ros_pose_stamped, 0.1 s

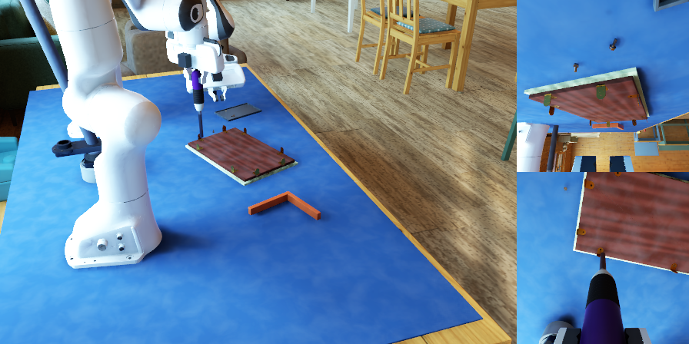R 318 40 249, 1 1 -100, 55 -84 0, 31. L 418 211 112, -1 -70 -71, 100 -1 1, 10. Camera 60 -1442 758, 25 84 -49, 96 -29 -2
right_pose: {position: {x: 0.3180, y: 0.0397, z: 0.2491}, orientation: {x: -0.958, y: -0.285, z: -0.003, w: 0.003}}
right_gripper: {position: 0.0314}
left_pose: {position: {x: 0.4183, y: 0.2109, z: 0.1119}, orientation: {x: 0.660, y: 0.648, z: -0.269, w: 0.268}}
left_gripper: {position: 0.0097}

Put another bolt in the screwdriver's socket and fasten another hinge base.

right_pose: {position: {x: 0.3307, y: 0.0118, z: 0.2747}, orientation: {x: -0.959, y: -0.285, z: -0.001, w: -0.001}}
right_gripper: {position: 0.0004}
left_pose: {position: {x: 0.4177, y: 0.2193, z: 0.1188}, orientation: {x: 0.694, y: 0.632, z: -0.235, w: 0.252}}
left_gripper: {position: 0.0099}
